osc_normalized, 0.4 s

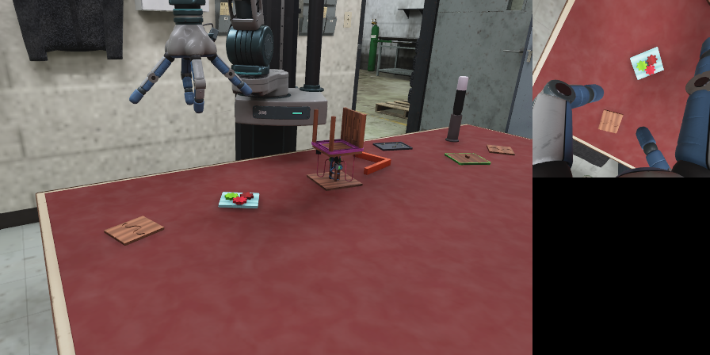R 553 -167 1004, -1 2 -100, 93 36 0, 71, tips 0 -45 158, 124 0 138, 0 45 158, -124 0 138. Base. Camera 1454 -17 1169, -93 1 -36, 1 100 2

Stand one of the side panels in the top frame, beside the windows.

[0.159, -0.118, -0.080, -0.007, 0.008, -0.677, 0.10, 0.000, 0.000, 0.000, 0.000, 0.000, 0.000, 0.000, 0.000, 0.000, 0.000, 0.000, 0.000, 0.000, 0.000, 0.000]
